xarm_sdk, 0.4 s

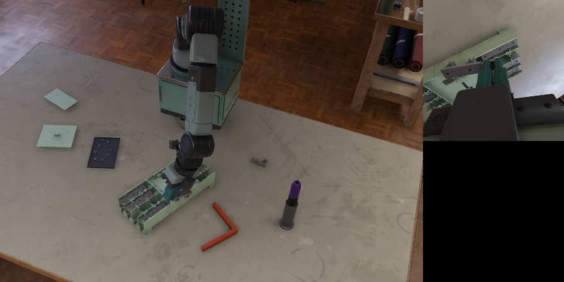R 508 114 151, 19 -31 -93, 82 -48 32, 7. Camera 1345 531 1347, -66 -23 -72, -37 93 4
arm.set_servo_cartesian([508.2, 113.7, 150.6, 161.0, 9.3, 56.4])
arm.set_gripper_position(61)

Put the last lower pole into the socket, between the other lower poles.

arm.set_servo_cartesian([549.5, 32.5, 139.0, 177.0, 1.3, 64.7])
arm.set_gripper_position(2)
